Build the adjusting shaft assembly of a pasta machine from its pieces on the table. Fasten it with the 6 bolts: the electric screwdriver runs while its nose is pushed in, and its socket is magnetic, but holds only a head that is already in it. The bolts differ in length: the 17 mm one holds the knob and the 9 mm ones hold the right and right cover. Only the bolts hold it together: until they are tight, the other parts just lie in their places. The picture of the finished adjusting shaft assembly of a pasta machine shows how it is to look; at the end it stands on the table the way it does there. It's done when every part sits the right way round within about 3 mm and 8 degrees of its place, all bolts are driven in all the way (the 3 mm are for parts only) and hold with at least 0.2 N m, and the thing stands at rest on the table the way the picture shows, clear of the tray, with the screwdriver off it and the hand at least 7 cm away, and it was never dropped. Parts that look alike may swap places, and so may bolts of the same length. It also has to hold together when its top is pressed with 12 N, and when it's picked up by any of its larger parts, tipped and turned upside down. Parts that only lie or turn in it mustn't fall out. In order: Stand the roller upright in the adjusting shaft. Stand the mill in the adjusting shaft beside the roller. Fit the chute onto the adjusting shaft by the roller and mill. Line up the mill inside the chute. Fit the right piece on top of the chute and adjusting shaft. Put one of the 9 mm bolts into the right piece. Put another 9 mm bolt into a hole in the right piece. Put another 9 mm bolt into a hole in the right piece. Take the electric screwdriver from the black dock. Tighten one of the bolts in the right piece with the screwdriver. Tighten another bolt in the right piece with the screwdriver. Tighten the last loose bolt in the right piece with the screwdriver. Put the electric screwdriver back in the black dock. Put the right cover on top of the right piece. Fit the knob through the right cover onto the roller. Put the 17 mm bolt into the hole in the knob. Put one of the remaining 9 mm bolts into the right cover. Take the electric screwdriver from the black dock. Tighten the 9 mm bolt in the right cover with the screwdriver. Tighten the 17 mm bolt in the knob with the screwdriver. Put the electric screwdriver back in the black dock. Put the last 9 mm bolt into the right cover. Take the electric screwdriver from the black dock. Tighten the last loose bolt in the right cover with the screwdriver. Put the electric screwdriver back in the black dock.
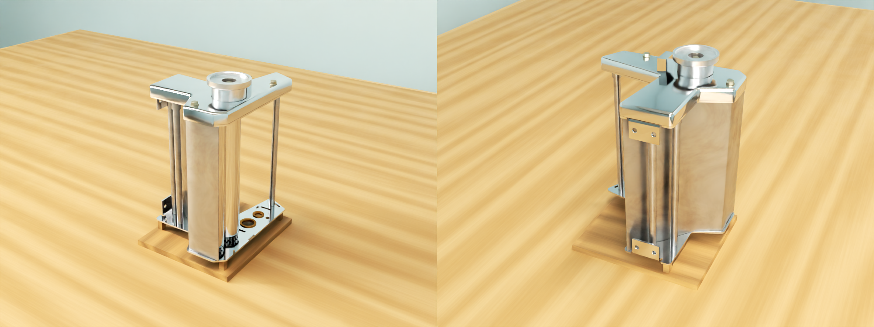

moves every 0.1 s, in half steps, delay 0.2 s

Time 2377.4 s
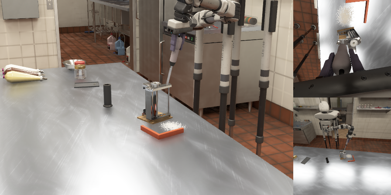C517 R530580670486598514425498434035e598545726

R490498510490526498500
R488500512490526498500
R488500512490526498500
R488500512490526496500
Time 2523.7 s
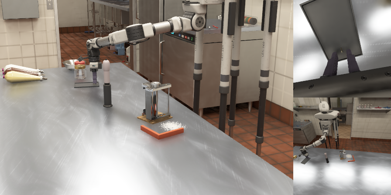C517 R421658827499600500492500600026e484576767

R500494500
hold
R500500500
hold
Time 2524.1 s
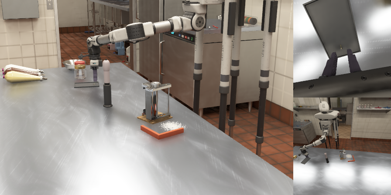C517 R421655828499600500492500600026e485574766

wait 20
R500500500500500500492
R500506500
R500516498500502500485
R500524500
R500524500
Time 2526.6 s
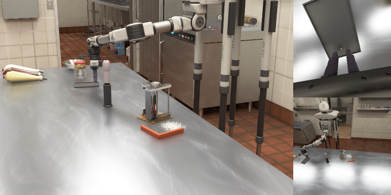C517 R421656828499600500492500600014e485574767

R500516500
hold
hold
hold
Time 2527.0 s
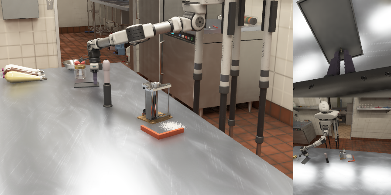C517 R421660827500600500493500600011e484576767

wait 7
R500502500
R500506500
R500508500
R500508500
R500506500
R500508502500500498500
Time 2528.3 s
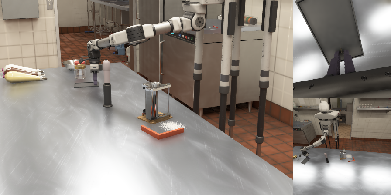C517 R421661827500600500493500600011e484577767

R500500500500500500500
hold
R500500500500500500500
R500500500
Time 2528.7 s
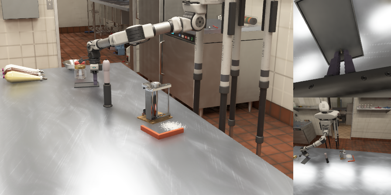C517 R422661827500600500493500600011e484577768

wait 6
R500502500
hold
R500504500
hold
hold
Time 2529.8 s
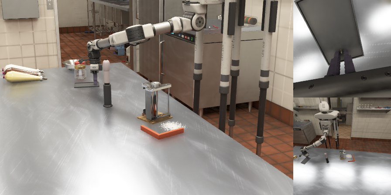C517 R421661827500600500493500600011e484577768

hold
hold
hold
hold
R500504500500500500489
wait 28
R500496500
R502478500500500498500
R508454492504494492500
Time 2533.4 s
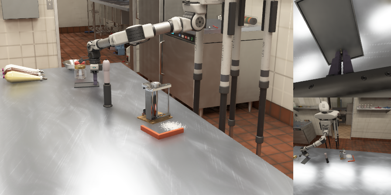C517 R421661827500600500493500600006e484577768

R517430479511486482500
R527418469519478471500
R535412465527472461500
R537412463530468453500
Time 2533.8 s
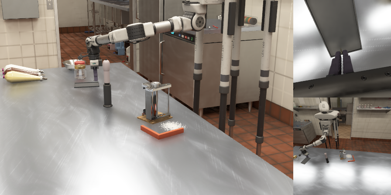C517 R423652825506600504488497599006e485573765

R531412463532466451500
R529414465532464451500
R527414467532464449500
R527414467532464449500
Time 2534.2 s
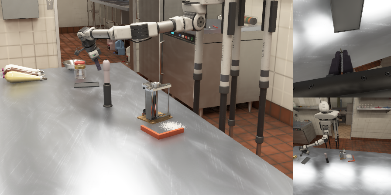C517 R430633818532590528463484592006e490572757

R527412467532464449500
R525408465532466449500
R523404461532466451500
R523406461531466455500
